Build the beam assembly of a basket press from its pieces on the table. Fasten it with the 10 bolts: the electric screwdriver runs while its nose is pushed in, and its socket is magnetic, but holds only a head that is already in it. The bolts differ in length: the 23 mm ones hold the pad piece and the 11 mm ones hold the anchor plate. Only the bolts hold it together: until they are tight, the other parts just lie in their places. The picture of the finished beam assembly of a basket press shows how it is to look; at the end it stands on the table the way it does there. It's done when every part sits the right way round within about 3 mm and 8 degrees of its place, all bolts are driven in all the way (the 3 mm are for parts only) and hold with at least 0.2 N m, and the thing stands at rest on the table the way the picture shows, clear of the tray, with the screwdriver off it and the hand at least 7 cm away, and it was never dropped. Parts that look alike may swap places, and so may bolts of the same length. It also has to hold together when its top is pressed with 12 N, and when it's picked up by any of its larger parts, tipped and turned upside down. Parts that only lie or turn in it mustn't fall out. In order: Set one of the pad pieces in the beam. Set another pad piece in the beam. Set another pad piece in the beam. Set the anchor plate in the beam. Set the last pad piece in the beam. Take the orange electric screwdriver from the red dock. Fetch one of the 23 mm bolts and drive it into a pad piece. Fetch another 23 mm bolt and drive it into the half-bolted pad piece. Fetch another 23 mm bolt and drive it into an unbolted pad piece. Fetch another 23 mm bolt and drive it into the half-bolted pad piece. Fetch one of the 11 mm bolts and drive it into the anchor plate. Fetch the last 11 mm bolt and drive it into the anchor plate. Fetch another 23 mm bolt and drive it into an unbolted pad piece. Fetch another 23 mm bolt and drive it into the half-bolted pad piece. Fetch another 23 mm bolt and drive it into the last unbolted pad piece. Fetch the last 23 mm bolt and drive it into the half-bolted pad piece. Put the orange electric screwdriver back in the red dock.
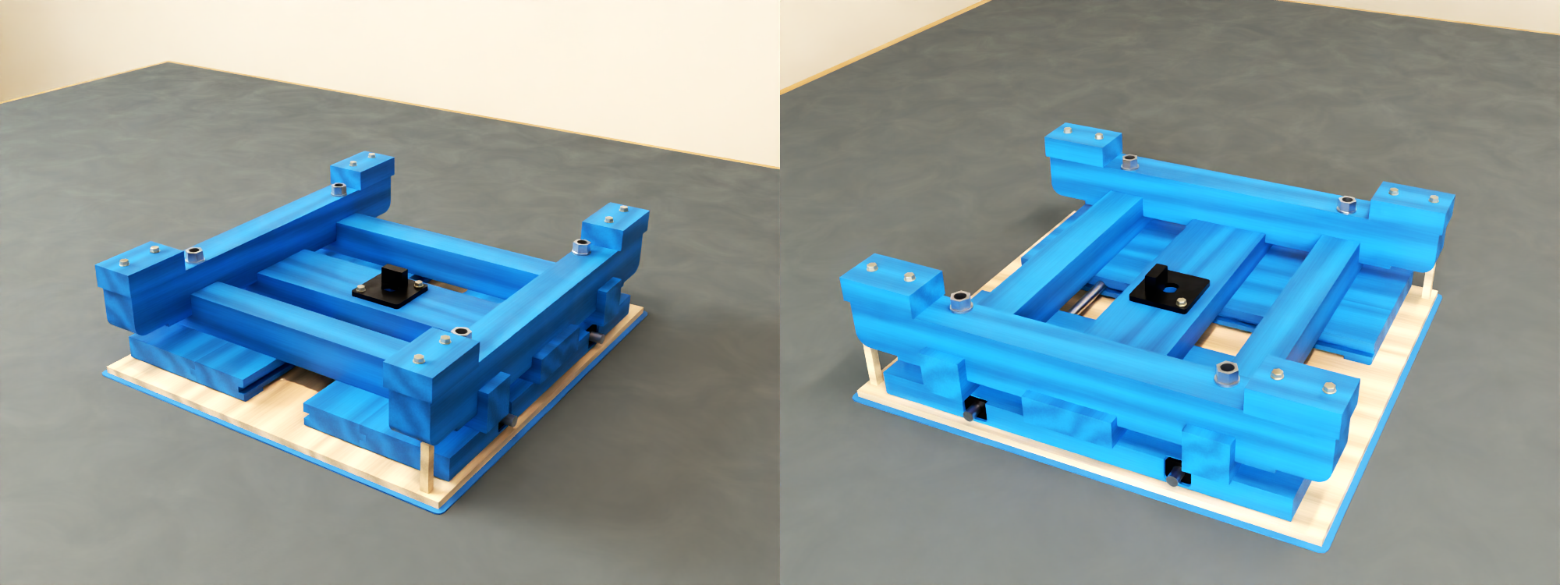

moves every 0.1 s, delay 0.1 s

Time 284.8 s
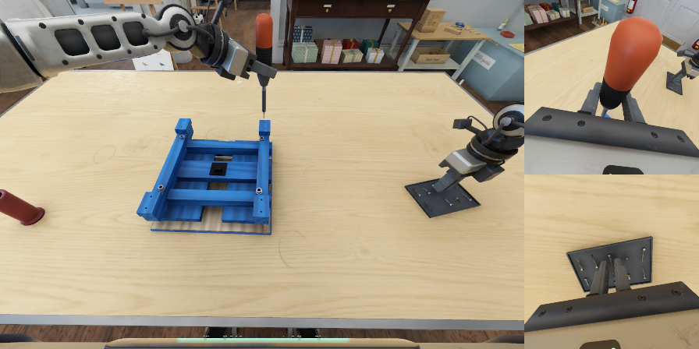C552 R617610326500600500596500527012e626545255 L504557375575549544551499414036e412524300 E500552

hold
hold
hold
hold
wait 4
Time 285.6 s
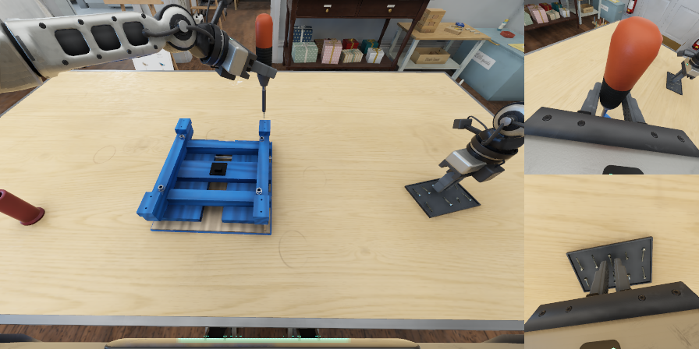C552 R617610326500600500596500527012e626545255 L504557375575549544551499414036e412524300 E500552

hold
hold
hold
hold
hold
